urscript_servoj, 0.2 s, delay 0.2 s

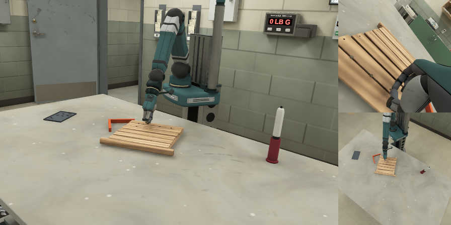R joints -45 24 123 -5 -5, 408 370 35, 3 -3 -100, 66 75 0, 0, tips 18 40 106, 19 54 107, 6 43 69. Torso joints 508. Base. Camera 905 1599 501, -42 -86 -29, -90 42 6
servoj([-0.7919, 0.4274, 2.1517, -0.0860, -0.0790])
rq_move(255)
set_thumb([0.018, 0.040, 0.106])
set_index([0.019, 0.054, 0.107])
set_middle([0.006, 0.043, 0.069])
set_torso([0.508])
set_base([0.000, 0.000, 0.0000])

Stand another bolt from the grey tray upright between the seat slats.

servoj([-0.7952, 0.4458, 2.1503, -0.1027, -0.0738])
set_thumb([0.018, 0.041, 0.106])
set_index([0.019, 0.052, 0.107])
set_middle([0.006, 0.044, 0.069])
set_base([0.000, 0.000, -0.0001])
